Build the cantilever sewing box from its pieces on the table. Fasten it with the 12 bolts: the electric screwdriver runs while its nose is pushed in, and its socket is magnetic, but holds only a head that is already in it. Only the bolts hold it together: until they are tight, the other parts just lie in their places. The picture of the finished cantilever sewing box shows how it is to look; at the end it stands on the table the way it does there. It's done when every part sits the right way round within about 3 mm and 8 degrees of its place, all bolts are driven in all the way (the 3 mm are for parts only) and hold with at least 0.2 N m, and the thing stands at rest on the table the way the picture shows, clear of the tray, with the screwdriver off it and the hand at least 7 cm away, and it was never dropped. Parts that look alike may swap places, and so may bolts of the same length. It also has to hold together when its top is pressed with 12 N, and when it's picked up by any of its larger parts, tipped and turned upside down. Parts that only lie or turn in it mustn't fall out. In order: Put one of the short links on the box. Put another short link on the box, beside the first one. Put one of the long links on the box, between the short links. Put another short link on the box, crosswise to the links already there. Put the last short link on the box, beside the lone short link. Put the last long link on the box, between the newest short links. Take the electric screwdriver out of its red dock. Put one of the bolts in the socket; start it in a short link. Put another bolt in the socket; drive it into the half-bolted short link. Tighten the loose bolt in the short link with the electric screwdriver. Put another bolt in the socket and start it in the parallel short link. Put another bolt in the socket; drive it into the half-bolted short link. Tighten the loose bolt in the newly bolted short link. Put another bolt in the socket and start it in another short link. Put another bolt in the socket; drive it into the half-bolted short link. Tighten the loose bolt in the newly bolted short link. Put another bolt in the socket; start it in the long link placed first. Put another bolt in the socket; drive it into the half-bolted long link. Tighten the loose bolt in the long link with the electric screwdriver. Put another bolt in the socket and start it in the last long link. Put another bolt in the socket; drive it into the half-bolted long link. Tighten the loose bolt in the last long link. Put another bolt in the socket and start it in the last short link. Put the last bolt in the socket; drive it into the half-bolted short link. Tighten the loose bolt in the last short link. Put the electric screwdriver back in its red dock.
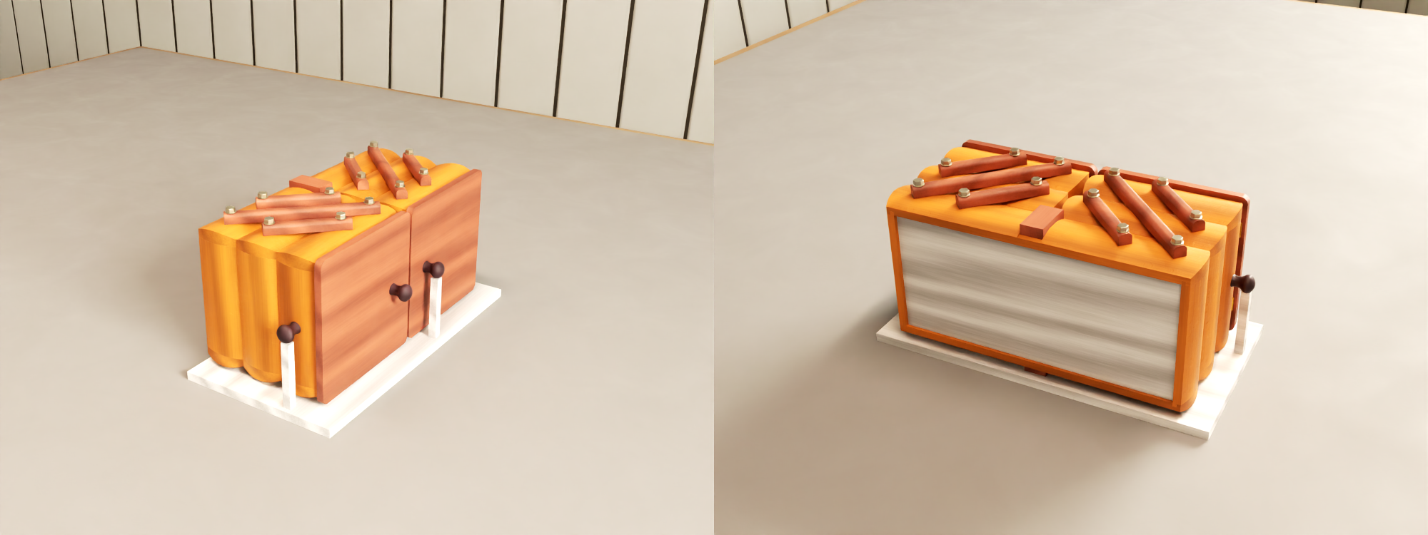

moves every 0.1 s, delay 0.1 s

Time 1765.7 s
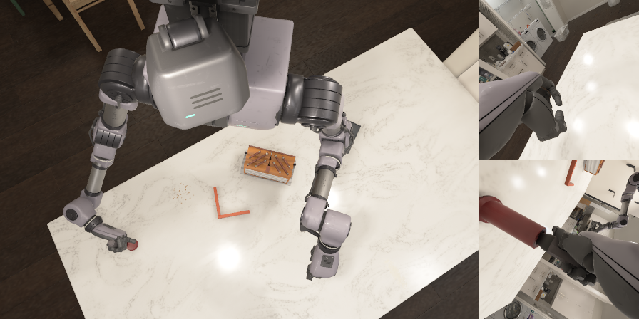C573 R396801246517527405597510521000t565596578i520533577m505529564r490528559l473539571e398744343 L560773243500600500515500599001t516465608i522442609m505456574r489460566l473462559e580745344

R500505500
R500499500
R501497500
hold
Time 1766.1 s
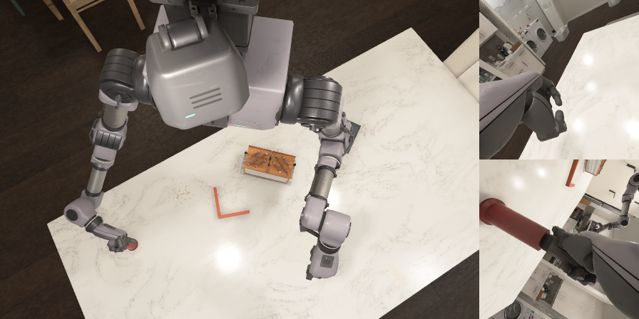C573 R396802246517528406597510521000t566596578i520533577m505529564r490528559l473539571e398744343 L560773243500600500515500599001t516465608i522442609m505456574r489460566l473462559e580745344

hold
hold
R500500500
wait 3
R500500500500500500500i500500495l500499498
Rt498500501i500501503m500500497
Rt496503499i501520532m500501519r500498505l500501500
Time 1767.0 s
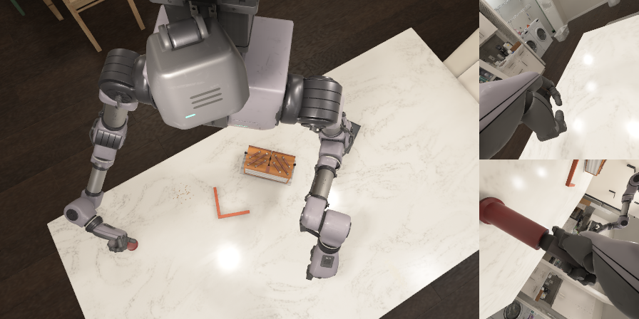C573 R396802246518527405597510521000t566596578i520533577m505529564r490528559l473539571e398744343 L560773243500600500515500599001t516465608i522442609m505456574r489460566l473462559e580745344

Rt497503498i505570543m500530556r500512541l499508516
Rt495505497i508596521m500587559r496558562l492540532
Rt492506497i508582492m500617519r490613531l486567522
Rl486567500
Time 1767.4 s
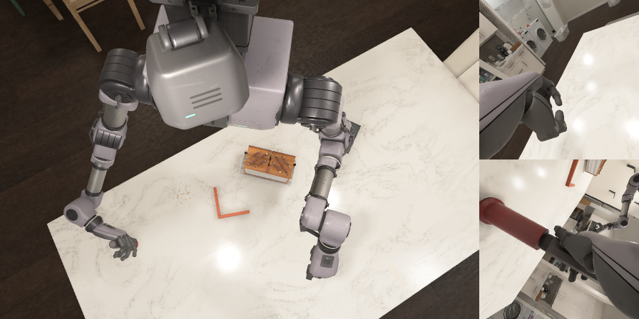C573 R396802246518527405597510521001t561601575i528625612m505608629r486585624l466577604e398744343 L560773243500600500515500599001t516465608i522442609m505456574r489460566l473462559e580745344

Ri502517486l491540486
Rt497502500i501508492m500511491
Rt499501500i501506494m500507493r499508492l498508493
Rt497502500m500506494l499506494
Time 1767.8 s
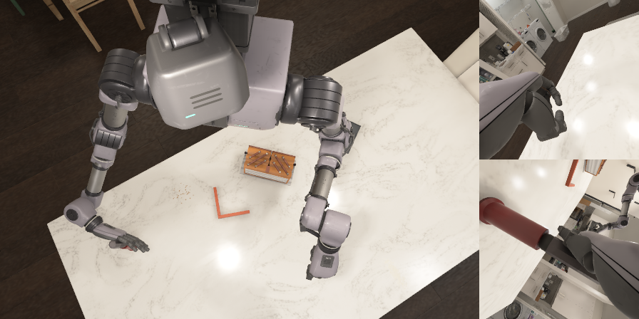C573 R396802246518527405597510521026t556604574i530641599m505649607r481639603l457617591e398744343 L560773243500600500515500599001t516465608i522442609m505456574r489460566l473462559e580745344

Rt499501500
Rt500500499l500502497
Rt501500500l500502498
Rt498501500
